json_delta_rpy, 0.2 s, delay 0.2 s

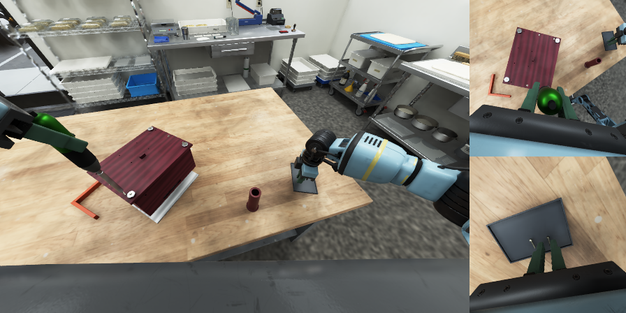R 519 -278 789, 0 0 -100, -97 25 0, 13. L 376 288 1154, 38 -22 -90, -50 -87 0, 32. Base. Camera 172 -1 1348, 64 -1 -77, -1 -100 0

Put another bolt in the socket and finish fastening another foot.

{"left": {"position": {"x": 0.5, "y": -1.6, "z": 0.0}, "grip": 0.00}}
